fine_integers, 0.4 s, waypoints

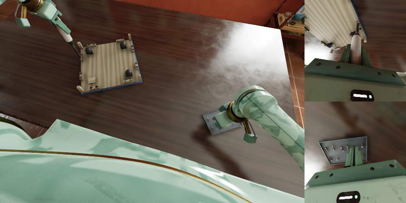R 366 -202 791, 0 0 -100, -64 77 0, 3. L 528 535 950, 29 -5 -95, 17 99 0, 30. Base. Camera 137 18 1323, 42 13 -90, 29 -96 0
36588,-20210,79118,-10707,29494,-34,259,52809,53505,95027,2431,28293,-332,2959,0,0,0

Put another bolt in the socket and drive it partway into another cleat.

36596,-20222,79112,-10707,29491,-28,546,52772,53755,94926,2412,28251,-397,0,-1,-2,-1
